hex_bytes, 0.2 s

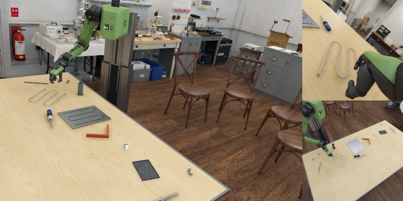R -619 823 1942, -5 100 -5, -54 -7 -84, 22, tips 16 21 106, 17 73 107, 6 44 75, -10 40 66. Base. Camera 1657, 6 40 91, 99 -15 0

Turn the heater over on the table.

80880F849800800800E428088507F980E7B67FB800800800800800800800800800
